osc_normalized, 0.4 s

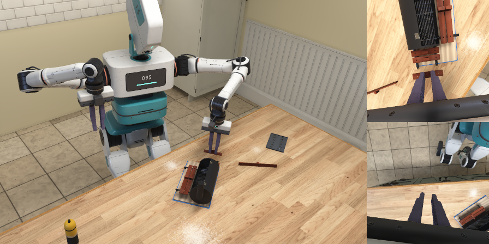R 368 -291 298, 0 0 -100, -4 100 0, 21. L 456 222 90, 0 0 -100, -65 -76 0, 17. Base. Camera 1522 -521 1094, -74 39 -55, 44 90 6

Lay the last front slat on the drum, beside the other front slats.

[0.000, 0.000, 0.000, 0.000, 0.000, 0.000, 0.68, 0.003, -0.005, -0.030, 0.001, 0.002, 0.011, 1.00, 0.000, 0.000, 0.000]
